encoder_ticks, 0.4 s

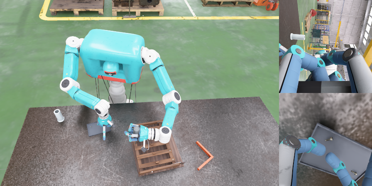R joints 75 4 -57 64 63 -96 147, 472 59 39, 1 2 -100, 19 -98 -2, 5, tips 0 -9 111, 96 0 109, 0 10 111, -96 0 109. L joints 49 44 -21 64 -41 73 -29, 588 216 229, 14 -99 1, 76 11 64, 0, tips 0 -1 113, 6 0 76, 0 -10 76, -8 0 76. Torso joints 364. Base. Camera 1047 340 1105, -65 -8 -76, -18 98 4
2906,2089,1395,2779,2763,959,3721,5,0,-9,111,96,0,109,0,10,111,-96,0,109,2604,2545,1811,2775,1577,2874,1720,0,0,-1,113,6,0,76,0,-10,76,-8,0,76,364,0,0,2048

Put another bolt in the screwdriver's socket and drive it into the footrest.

2897,2077,1385,2757,2754,961,3731,5,0,-9,111,97,0,108,0,10,111,-96,0,109,2592,2532,1817,2738,1577,2924,1642,0,3,-1,113,21,-2,18,4,-22,17,-22,-4,17,364,0,0,2048
